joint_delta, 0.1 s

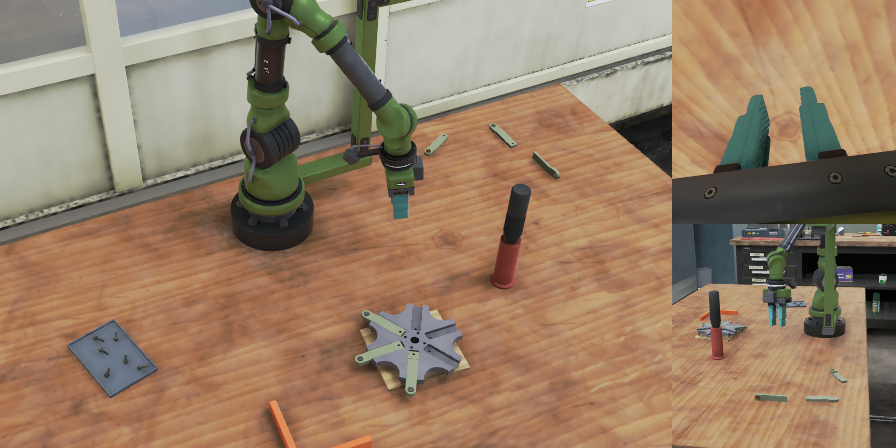R joints -22 -2 25 141 1 44 -40, 154 206 95, -3 13 -99, -92 38 8, 29. Camera 1294 -541 1290, -65 35 -68, 45 89 3

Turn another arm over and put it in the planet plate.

R449508547495533478497500
